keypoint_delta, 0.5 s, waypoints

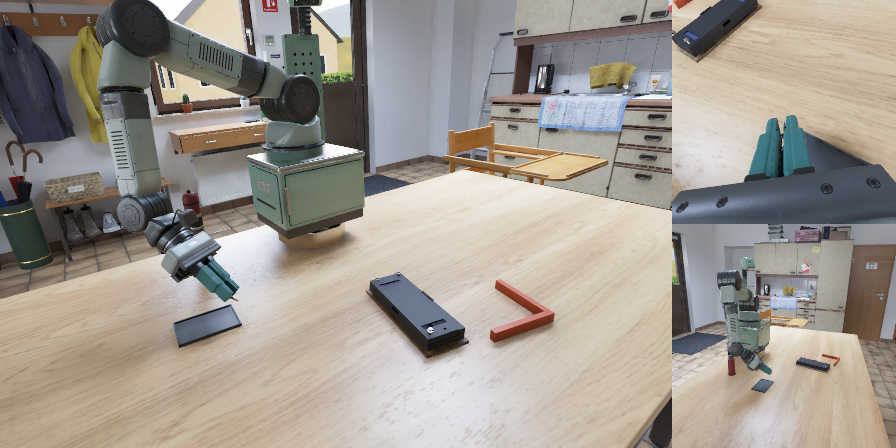R -226 368 609, 70 64 -32, -41 -1 -91, 8. Camera 1195, -2 37 93, 100 6 0

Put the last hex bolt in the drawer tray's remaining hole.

R588465446451544584479545595
